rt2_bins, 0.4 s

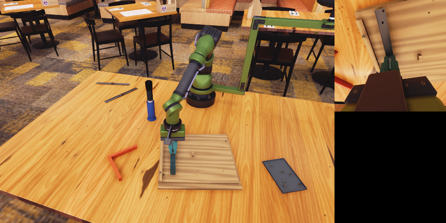R 456 -27 41, 0 0 -100, -29 96 0, 7. Camera 1059 164 720, -75 -26 -60, -31 95 -2

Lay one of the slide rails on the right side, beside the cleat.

0 128 128 124 128 128 128 255
